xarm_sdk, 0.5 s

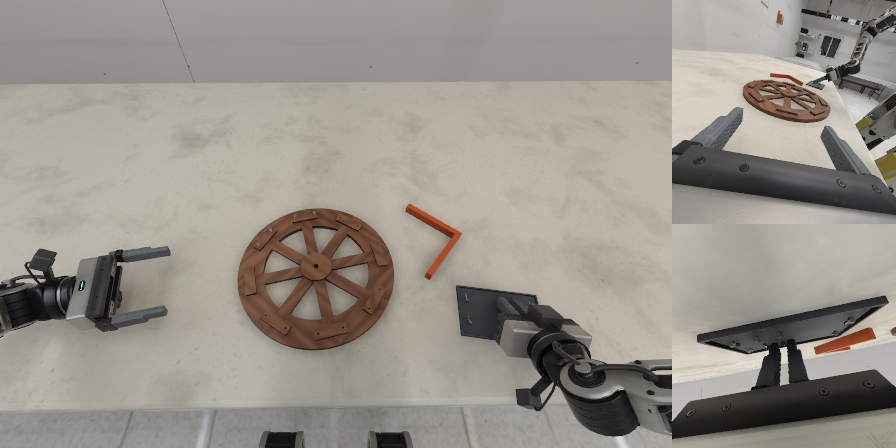R 328 -315 18, 78 -7 -63, 9 100 0, 11. L 355 309 65, 27 -96 -11, -96 -27 0, 109. Base. Head 0 53. Camera 114 0 548, 60 0 -80, 0 -100 0
right.set_servo_cartesian([328.1, -314.9, 18.3, 179.8, 51.1, 174.8])
right.set_gripper_position(85)
left.set_servo_cartesian([354.5, 308.6, 65.1, 178.5, -83.9, -72.6])
left.set_gripper_position(841)
base.move(0.0, 0.0, 0.0)
head.move(0.1, 53.0)

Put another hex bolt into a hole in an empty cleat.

right.set_servo_cartesian([328.1, -313.6, 22.4, 179.5, 50.5, 174.6])
right.set_gripper_position(0)
left.set_servo_cartesian([354.6, 308.5, 65.1, 178.5, -83.9, -72.6])
base.move(-0.1, 0.0, 0.0)
head.move(0.0, 53.0)
